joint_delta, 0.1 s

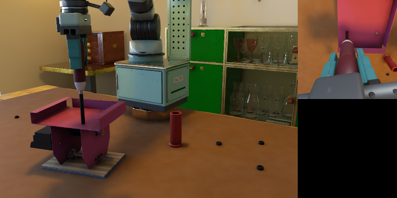R joints -24 38 -10 79 7 64 74, 535 142 310, 0 0 -100, -88 -48 0, 37. Camera 1062 734 417, -79 -56 -26, -57 82 -2

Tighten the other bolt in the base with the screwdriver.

R500502500502500496500490
